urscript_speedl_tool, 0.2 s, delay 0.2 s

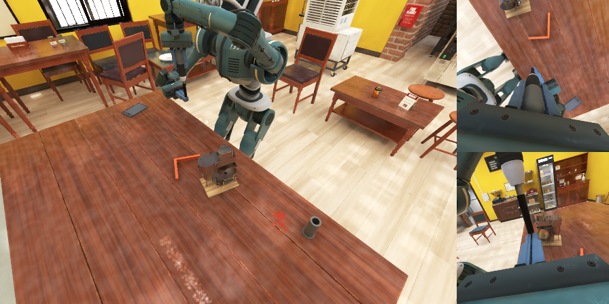R -201 496 872, 66 10 -74, -75 0 -66, 1. L -196 335 864, 0 100 -2, -100 0 2, 30. Base. Camera 766, 0 70 72, 100 -1 0

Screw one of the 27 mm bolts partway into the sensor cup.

speedl(in_tool([0.002, -0.002, -0.001, 0.00, 0.00, 0.00]), a=5) # right
rq_move(255) # right
speedl(in_tool([0.001, 0.007, -0.002, -0.05, 0.01, 1.74]), a=5) # left
rq_move(254) # left
set_base([0.000, 0.000, 0.00])
